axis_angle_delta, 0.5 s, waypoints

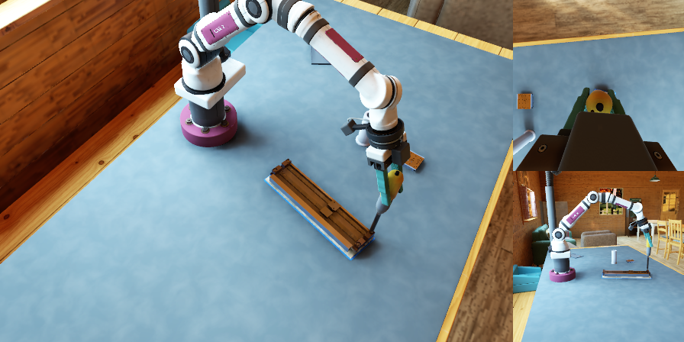R 572 -91 207, 37 -7 -93, -19 -98 0, 34. Camera 606 -670 946, -33 51 -80, 84 55 0

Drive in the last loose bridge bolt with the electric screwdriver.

position: 0.1 0.0 -0.8; rotation: 0.20 -0.97 -0.16 0.2; gripper: 2.5
